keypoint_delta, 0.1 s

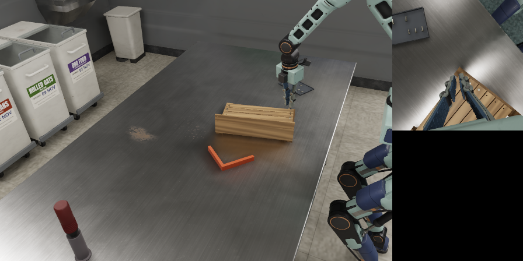R 357 801 1262, 11 99 9, 60 1 -80, 11. Base. Camera 859, -4 59 80, 100 6 0

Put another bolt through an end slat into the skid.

R512497514470502502501503484 B500500500
